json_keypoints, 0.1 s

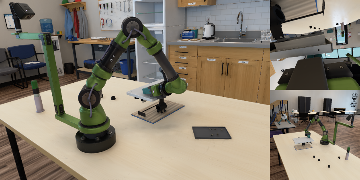R 304 -46 913, 16 94 -30, -99 17 0, 6. Camera -481 -666 1258, 71 63 -32, 65 -76 -6
{"arm": {"points": [284.4, -159.0, 949.3, 316.5, -48.3, 913.2, 290.8, -44.0, 913.2]}}

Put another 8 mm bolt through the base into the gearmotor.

{"arm": {"points": [284.2, -158.8, 948.8, 315.1, -48.1, 912.3, 291.9, -44.2, 912.2]}}
